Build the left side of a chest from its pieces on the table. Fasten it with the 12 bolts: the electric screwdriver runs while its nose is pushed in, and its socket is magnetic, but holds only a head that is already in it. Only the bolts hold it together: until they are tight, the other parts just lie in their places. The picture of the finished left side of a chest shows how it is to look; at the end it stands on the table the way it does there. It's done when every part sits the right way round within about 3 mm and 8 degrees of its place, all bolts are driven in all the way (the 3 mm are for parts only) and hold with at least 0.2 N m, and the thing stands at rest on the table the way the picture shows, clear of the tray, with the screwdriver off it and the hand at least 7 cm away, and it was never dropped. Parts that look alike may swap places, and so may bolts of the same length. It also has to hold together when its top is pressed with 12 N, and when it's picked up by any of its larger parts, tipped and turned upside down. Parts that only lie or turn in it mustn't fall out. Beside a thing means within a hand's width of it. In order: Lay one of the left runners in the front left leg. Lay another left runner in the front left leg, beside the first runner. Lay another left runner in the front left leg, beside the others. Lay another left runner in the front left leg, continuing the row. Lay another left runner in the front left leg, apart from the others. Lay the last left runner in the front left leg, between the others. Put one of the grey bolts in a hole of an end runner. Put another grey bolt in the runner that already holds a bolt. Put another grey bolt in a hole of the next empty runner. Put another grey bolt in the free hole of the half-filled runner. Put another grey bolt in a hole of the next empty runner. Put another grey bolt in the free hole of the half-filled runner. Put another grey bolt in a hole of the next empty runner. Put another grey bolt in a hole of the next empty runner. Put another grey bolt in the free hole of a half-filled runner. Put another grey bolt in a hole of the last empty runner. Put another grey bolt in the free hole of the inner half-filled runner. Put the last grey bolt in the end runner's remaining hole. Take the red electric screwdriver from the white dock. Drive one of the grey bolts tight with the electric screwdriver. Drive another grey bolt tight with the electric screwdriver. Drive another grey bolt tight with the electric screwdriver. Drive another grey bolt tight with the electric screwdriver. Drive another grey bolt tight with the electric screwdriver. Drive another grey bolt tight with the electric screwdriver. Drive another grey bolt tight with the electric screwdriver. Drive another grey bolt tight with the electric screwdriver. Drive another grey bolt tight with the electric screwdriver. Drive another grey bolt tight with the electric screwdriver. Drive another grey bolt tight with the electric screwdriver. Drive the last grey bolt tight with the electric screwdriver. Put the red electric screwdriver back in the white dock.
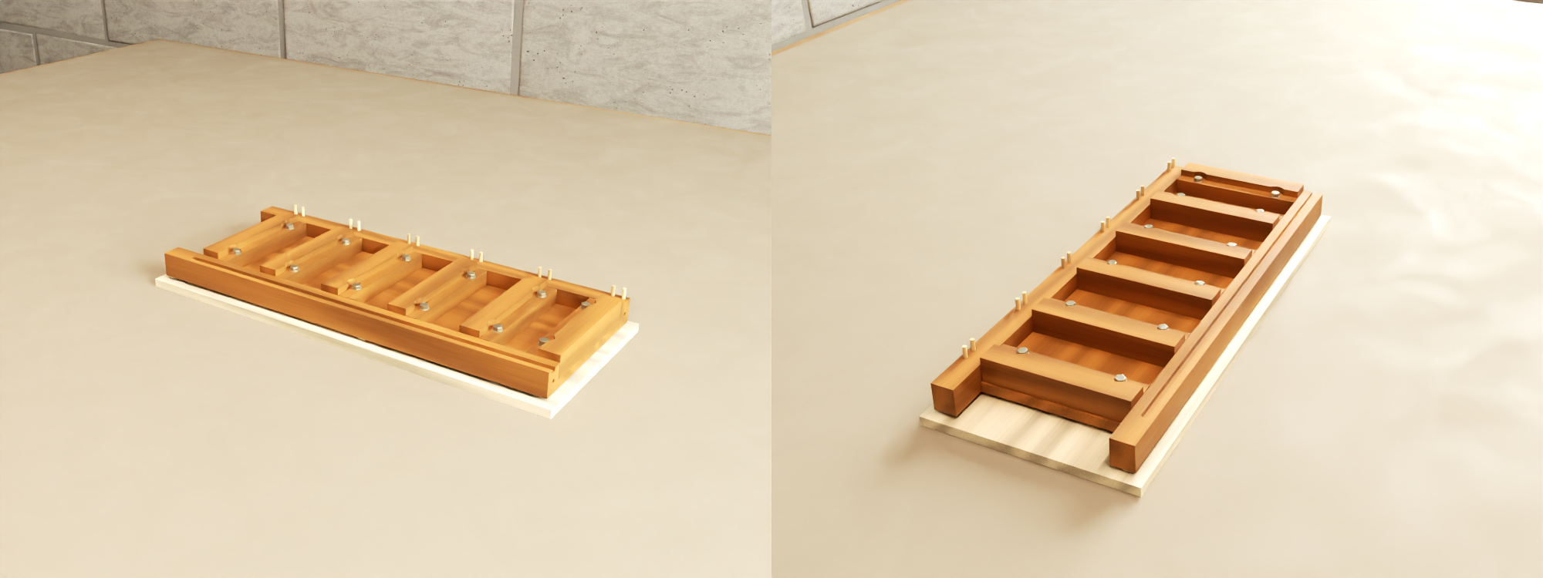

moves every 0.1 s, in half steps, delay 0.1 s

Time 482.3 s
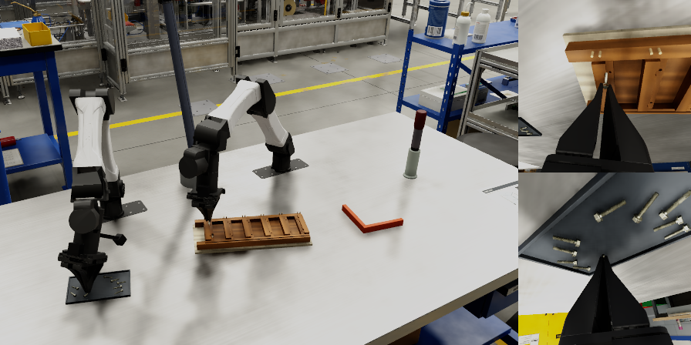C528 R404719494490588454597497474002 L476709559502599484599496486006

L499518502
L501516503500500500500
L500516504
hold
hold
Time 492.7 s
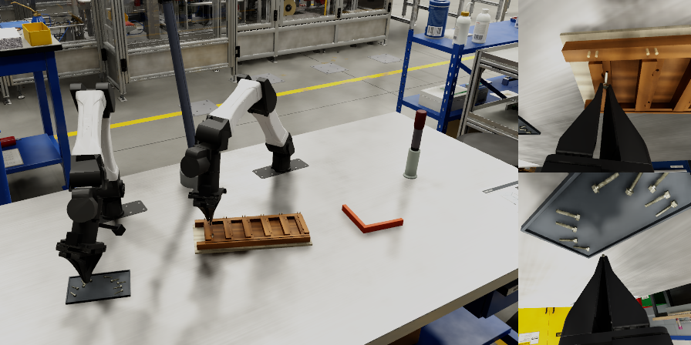C528 R404712494490589455597498474002 L477709559501598483599496487006

L498504515
L499504513
L500504512
L504506509
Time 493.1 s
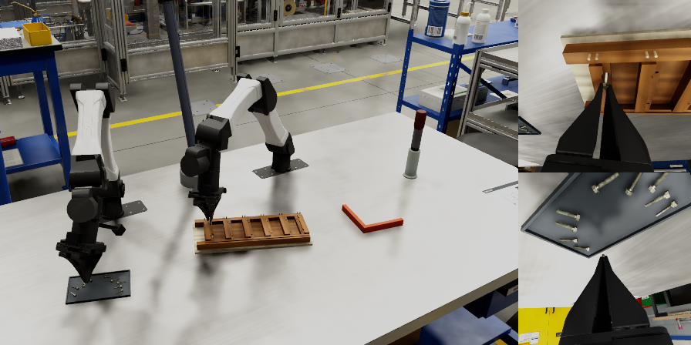C528 R404712494490589455596498474002 L477710560501598483599496487006

L505508507505500498500
L502508505
L503508504
L503508502
L503508499
L504508497
L503508495
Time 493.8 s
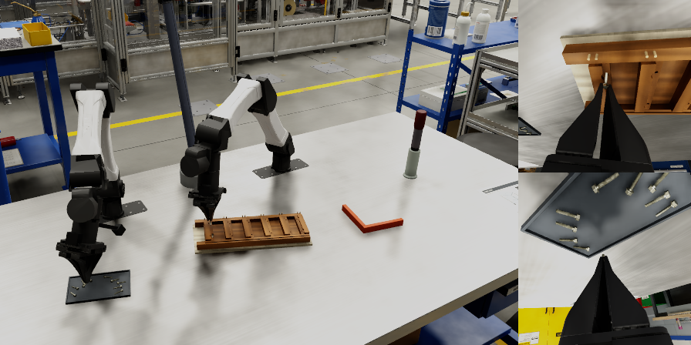C528 R404712494490589455596498474002 L477710560502599483599496487006

L503508495
L500506496
L497506498
L496506500
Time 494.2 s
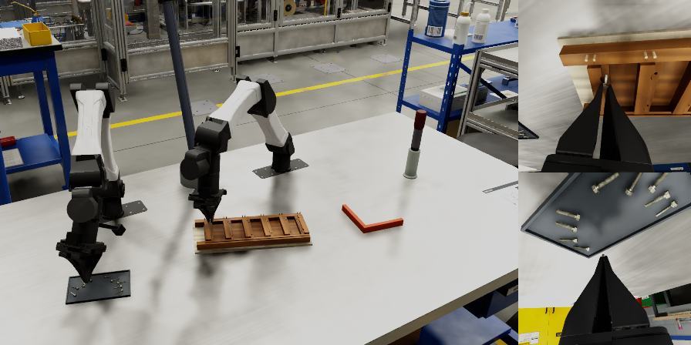C528 R404712494490589455596498474002 L477710559502599485599496487006

L497504501
L496502503499500502500
L496502503
L496500503
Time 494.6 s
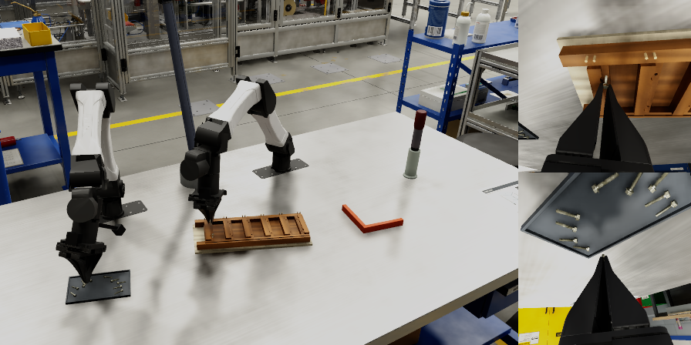C528 R404712494490589455596498474002 L477711560502599484599496486006

hold
hold
hold
hold
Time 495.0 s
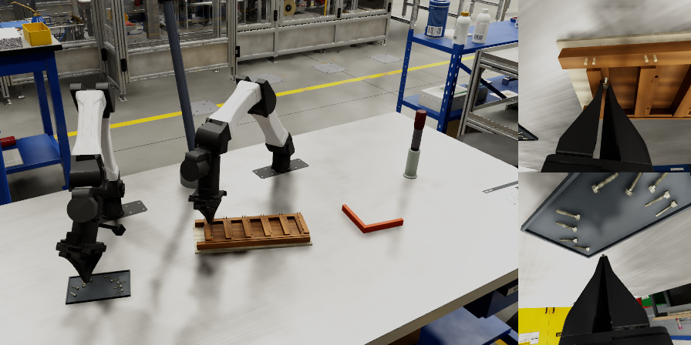C528 R404712494490589455596498474002 L477711560502599485599496486006

hold
hold
hold
hold
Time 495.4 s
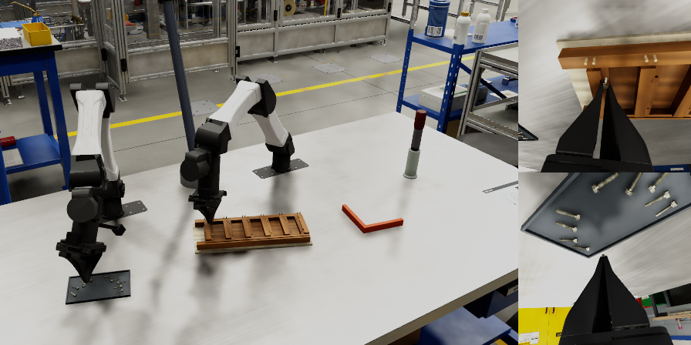C528 R404712494490589455596498474002 L477711560502599485599496486006

hold
hold
hold
hold
